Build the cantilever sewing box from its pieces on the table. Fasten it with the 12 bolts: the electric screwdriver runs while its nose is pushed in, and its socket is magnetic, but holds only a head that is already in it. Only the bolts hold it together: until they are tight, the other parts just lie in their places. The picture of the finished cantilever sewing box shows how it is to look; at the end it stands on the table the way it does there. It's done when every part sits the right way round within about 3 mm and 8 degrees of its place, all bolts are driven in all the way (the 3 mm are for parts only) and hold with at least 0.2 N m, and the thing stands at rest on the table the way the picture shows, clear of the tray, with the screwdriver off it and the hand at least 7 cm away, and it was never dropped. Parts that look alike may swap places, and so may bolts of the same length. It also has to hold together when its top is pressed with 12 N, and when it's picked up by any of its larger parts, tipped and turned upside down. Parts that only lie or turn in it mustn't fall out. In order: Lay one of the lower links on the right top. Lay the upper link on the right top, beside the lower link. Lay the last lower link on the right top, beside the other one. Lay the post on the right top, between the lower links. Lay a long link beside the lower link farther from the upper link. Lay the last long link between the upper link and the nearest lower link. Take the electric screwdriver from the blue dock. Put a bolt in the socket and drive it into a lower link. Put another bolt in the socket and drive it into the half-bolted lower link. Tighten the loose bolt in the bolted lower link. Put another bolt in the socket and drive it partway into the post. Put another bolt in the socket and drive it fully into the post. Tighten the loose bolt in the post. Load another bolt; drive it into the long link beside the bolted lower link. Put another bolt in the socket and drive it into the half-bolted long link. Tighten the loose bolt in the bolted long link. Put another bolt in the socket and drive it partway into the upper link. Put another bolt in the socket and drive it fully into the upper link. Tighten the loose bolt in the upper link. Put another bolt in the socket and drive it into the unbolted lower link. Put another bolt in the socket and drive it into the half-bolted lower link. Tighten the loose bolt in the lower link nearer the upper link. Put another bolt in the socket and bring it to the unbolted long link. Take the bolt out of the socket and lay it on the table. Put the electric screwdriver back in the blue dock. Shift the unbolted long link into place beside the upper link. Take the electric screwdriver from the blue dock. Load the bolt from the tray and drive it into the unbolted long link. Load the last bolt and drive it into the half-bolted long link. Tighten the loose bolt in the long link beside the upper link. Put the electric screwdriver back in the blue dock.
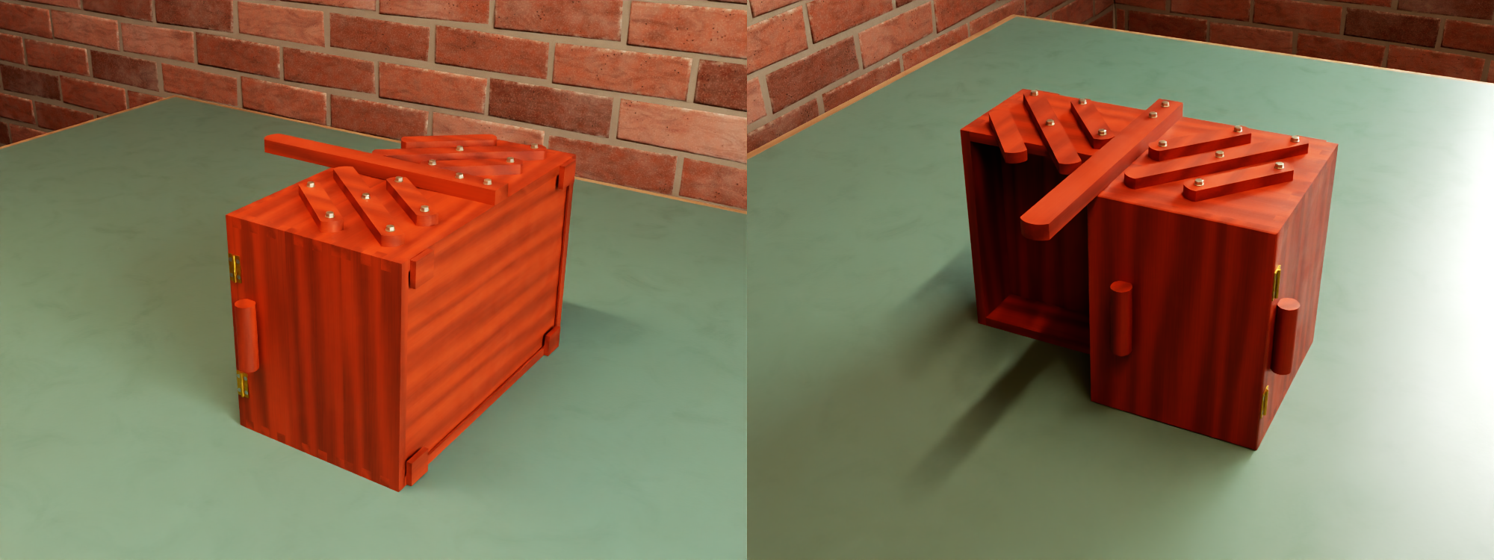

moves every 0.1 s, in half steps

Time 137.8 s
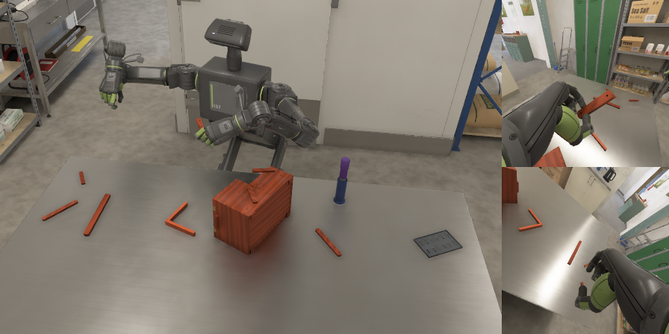C537 R369755693500600501485501401018t517524607i517570608m506544574r490541566l479539559e352757769 L461739613448575541576519563004t518467606i519440607m507455563r490457556l479458551e551754646

L546566452467516473500e500494500
L547566453467516470500
L550564454467518470500
L548566455469518471500
L547568453467518473500
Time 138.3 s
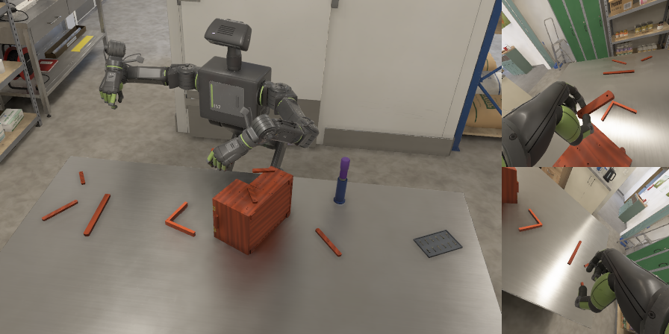C537 R369755693500600501485501401018t517524607i517570608m506544574r490541566l479539559e352757769 L476760597478596519590512542004t518467606i519440607m507455563r490457556l479458551e550754646

L547568453467516473500
L547566456469516471500
L543564462471516475500
L533558470479512481500
L520550481485506489500
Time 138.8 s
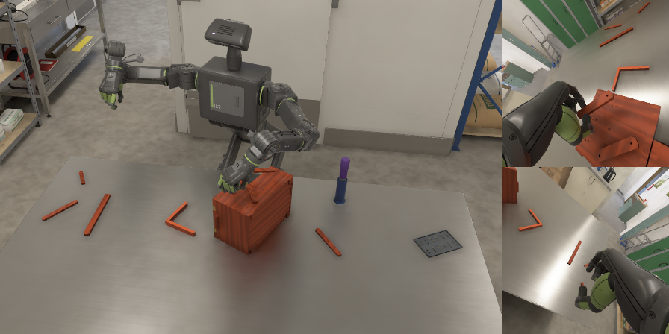C537 R369755693500600501485501401018t517524607i517570608m506544574r490541566l479539559e352757769 L487778586500600496596501528004t518467606i519440607m507455563r490457556l479458551e552757647

L509538492493502495500e511512504
Re500500497 L503526500
L501516502
L501514502
hold
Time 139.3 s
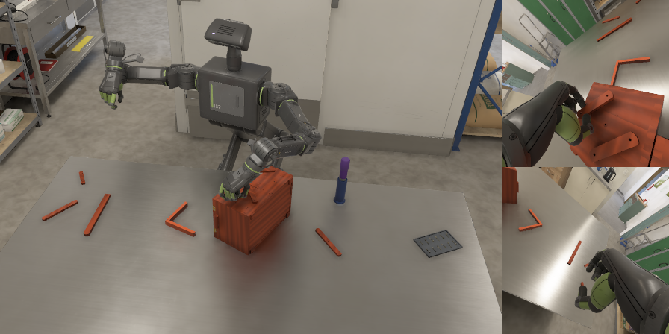C537 R369755693500600501485501401018t517524607i517570608m506544574r490541566l479539559e352757769 L488784585502600495596500528004t518467606i519440607m507455563r490457556l479458551e554761647

hold
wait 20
L501500502
L501502502500502500500
L501504502500504500500
L500506503500504500500
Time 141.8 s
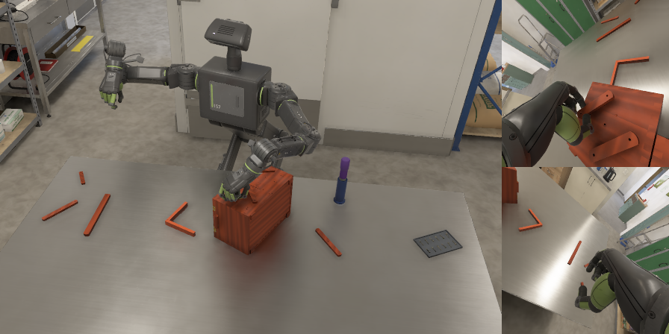C537 R369755693500600501485501401018t517524607i517570608m506544574r490541566l479539559e352757769 L487785585501600495596500526004t518467606i519440607m507455563r490457556l479458551e553761647

L500508503500504500500
L501508502
L503506500
L503504500
L501504502
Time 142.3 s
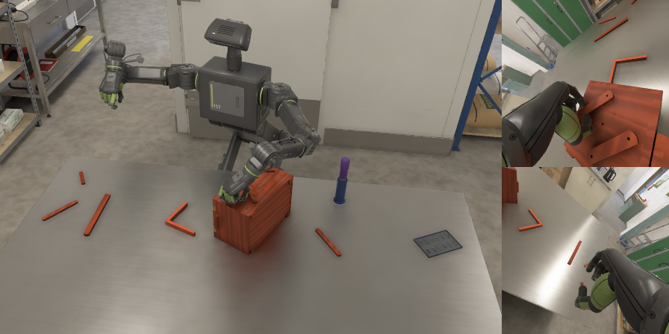C537 R369755693500600501485501401018t517524607i517570608m506544574r490541566l479539559e352757769 L487787585501600495597500524004t518467606i519440607m507455563r490457556l479458551e553762647

L503504503
L503502503
L501502502
L501504502
L501498502
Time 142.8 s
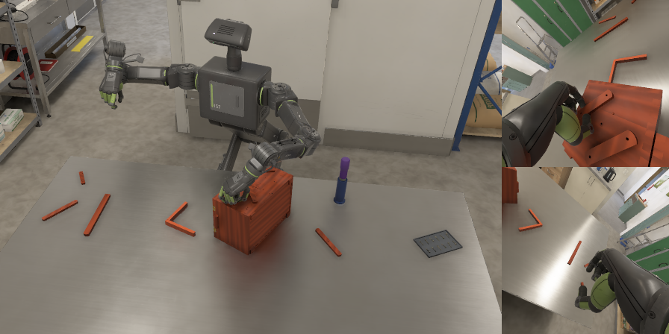C537 R369755693500600501485501401018t517524607i517570608m506544574r490541566l479539559e352757769 L487788585501600494597500525004t518467606i519440607m507455563r490457556l479458551e554763647

hold
hold
hold
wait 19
Li500505498
Lt500497499i500503499
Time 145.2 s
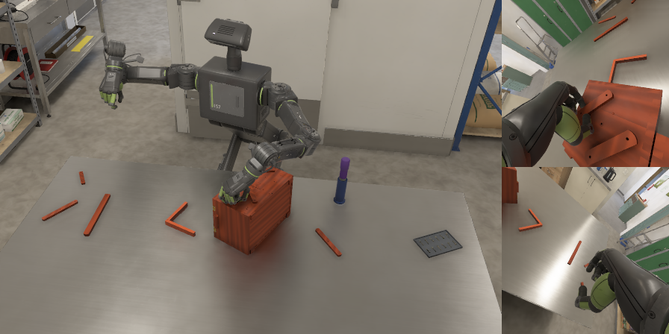C537 R369755693500600501485501401018t517524607i517570608m506544574r490541566l479539559e352757769 L487788585501600495597500525004t518467606i519440607m507455563r490457556l479458551e554763647

Lt500501500i501500500
Lt500503501i500498500
Lt500503500i500497500
hold
Li500499500
